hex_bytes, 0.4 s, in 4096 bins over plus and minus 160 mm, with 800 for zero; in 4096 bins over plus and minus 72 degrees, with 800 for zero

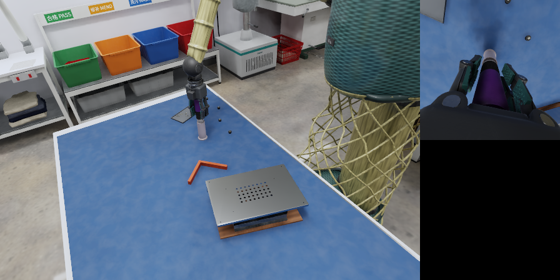R -113 681 1088, 0 100 0, 84 0 -54, 47. Base. Camera 831, -6 61 79, 100 9 0

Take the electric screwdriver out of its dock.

7FC7FC7FB7FD8027FFC79800800800
